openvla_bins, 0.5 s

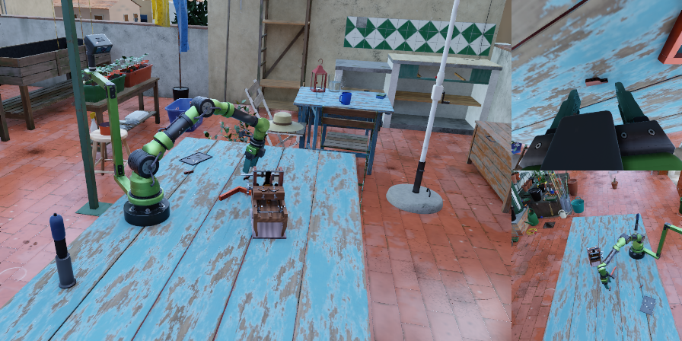R -29 -14 1900, -26 84 48, -44 35 -83, 62. Camera 811, 4 -92 -40

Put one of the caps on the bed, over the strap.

118 138 138 112 143 100 169
